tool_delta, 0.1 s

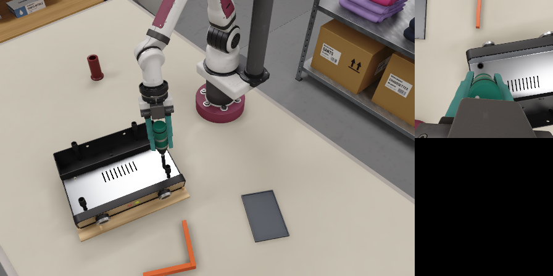R -111 789 652, 6 96 -29, -98 0 -21, 34. Camera 970, 1 76 65, 100 -1 0

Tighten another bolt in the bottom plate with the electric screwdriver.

R498500503500500500466
